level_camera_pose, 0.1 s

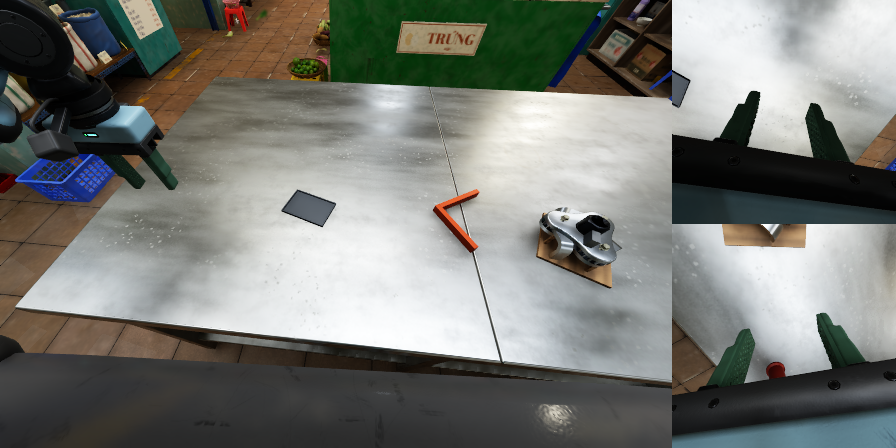R 663 280 167, -1 97 24, 31 -23 92, 66. L -316 287 293, 0 100 1, -100 0 4, 49. Base. Camera 458, 0 82 58, 100 0 0
R666570292499597524531477592066 L421572323500600501400500504049 B500500500

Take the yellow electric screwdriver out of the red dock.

R669569288505598517520483596066
